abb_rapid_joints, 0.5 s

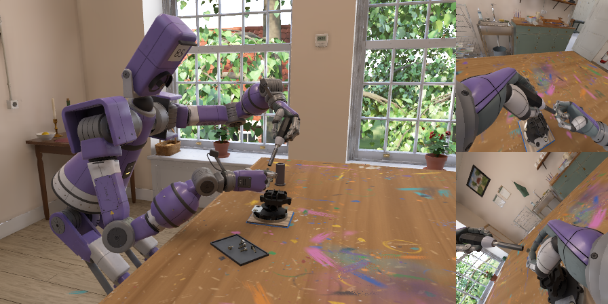R joints 46 11 -20 121 31 -42 77, 550 29 927, 26 96 -10, 96 -27 0, 0, tips 18 39 106, 19 54 107, 7 45 63, -10 43 56. L joints 115 52 -57 100 92 -69 54, 571 113 1032, -15 -62 -77, -99 12 10, 22, tips 14 -28 124, 24 -68 126, 6 -64 125, -10 -43 56. Torso joints 310. Base. Camera 816 -1068 1256, -34 91 -22, 94 34 -1
T_ROB_R: MoveAbsJ [46.2,11.4,-20.2,120.6,30.7,-42.4,76.8], vmax, fine, tool0;
T_ROB_R: g_MoveTo 0.0;
T_ROB_R: Set_thumb [18.3,39.5,105.9];
T_ROB_R: Set_index [19.0,53.7,106.9];
T_ROB_R: Set_middle [6.6,44.8,62.9];
T_ROB_R: Set_ring [-10.2,43.0,55.6];
T_ROB_L: MoveAbsJ [115.0,52.0,-57.3,99.9,91.9,-68.9,54.2], vmax, fine, tool0;
T_ROB_L: g_MoveTo 22.4;
T_ROB_L: Set_thumb [14.1,-28.5,124.3];
T_ROB_L: Set_index [24.4,-67.7,125.6];
T_ROB_L: Set_middle [6.4,-64.1,125.4];
T_ROB_L: Set_ring [-10.2,-42.7,55.7];
Set_torso [310.3];
Set_base [0.0,0.0,0.0];

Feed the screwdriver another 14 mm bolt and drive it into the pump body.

T_ROB_R: MoveAbsJ [46.0,11.5,-20.1,120.9,30.7,-42.4,76.9], vmax, fine, tool0;
T_ROB_R: Set_thumb [18.4,43.3,104.5];
T_ROB_R: Set_index [19.9,48.1,103.0];
T_ROB_R: Set_middle [6.6,44.9,62.9];
T_ROB_R: Set_ring [-10.1,42.1,56.2];
T_ROB_L: MoveAbsJ [115.0,52.0,-57.3,99.9,92.0,-68.9,54.2], vmax, fine, tool0;
T_ROB_L: g_MoveTo 7.2;
T_ROB_L: Set_thumb [17.1,-46.5,119.3];
T_ROB_L: Set_index [21.8,-53.7,121.6];
T_ROB_L: Set_middle [6.5,-58.9,123.4];
T_ROB_L: Set_ring [-10.1,-42.7,55.6];
Set_base [-0.1,0.2,0.0];
